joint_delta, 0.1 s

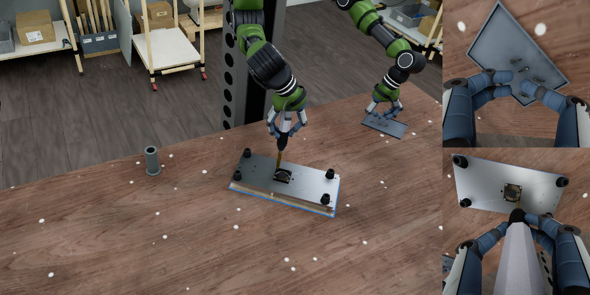R joints 31 7 100 41 -97 107, 490 -385 955, 1 1 -100, -64 -76 -2, 19, tips 0 -16 145, 12 20 146, -12 18 146. L joints -10 12 67 26 -90 65, 503 124 787, 12 18 -98, -53 -82 -21, 9, tips 0 14 129, 12 -12 131, -12 -13 131. Torso joints 743. Base. Camera 1071 -1044 1683, -59 44 -68, 59 81 2

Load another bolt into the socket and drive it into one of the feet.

R500499495499504496485t500527486i500475489m500477490 L500500500500500500499t500500500i500500500m500501500 B500500500
